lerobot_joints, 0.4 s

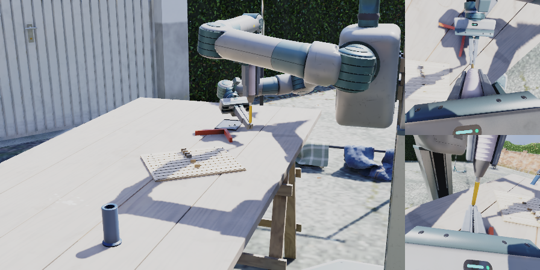R joints 53 44 -61 86 133 -95 87, 480 -168 67, -60 71 -36, 76 65 0, 2. L joints 98 -4 -85 95 -82 93 61, 472 -159 199, 0 0 -100, -62 -78 0, 35. Torso joints 615. Base. Camera -41 1696 618, 34 -89 -29, -94 -35 -2
{"right_j1.pos": 52.6, "right_j2.pos": 44.2, "right_j3.pos": -61.0, "right_j4.pos": 85.7, "right_j5.pos": 132.7, "right_j6.pos": -94.6, "right_j7.pos": 86.7, "right_grip.pos": 1, "left_j1.pos": 98.4, "left_j2.pos": -3.6, "left_j3.pos": -85.2, "left_j4.pos": 95.5, "left_j5.pos": -81.6, "left_j6.pos": 93.3, "left_j7.pos": 61.2, "left_grip.pos": 28, "t1.pos": 615.3, "forward.pos": 0.0, "left.pos": 0.0, "turn_left.pos": 0.0}

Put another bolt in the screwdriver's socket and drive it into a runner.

{"right_j1.pos": 55.3, "right_j2.pos": 45.9, "right_j3.pos": -61.9, "right_j4.pos": 90.7, "right_j5.pos": 127.4, "right_j6.pos": -92.5, "right_j7.pos": 90.5, "right_grip.pos": 0, "left_j1.pos": 98.4, "left_j2.pos": -3.6, "left_j3.pos": -85.2, "left_j4.pos": 95.5, "left_j5.pos": -81.5, "left_j6.pos": 93.3, "left_j7.pos": 61.2, "left_grip.pos": 0, "t1.pos": 615.4, "forward.pos": 0.0, "left.pos": 0.0, "turn_left.pos": 0.0}
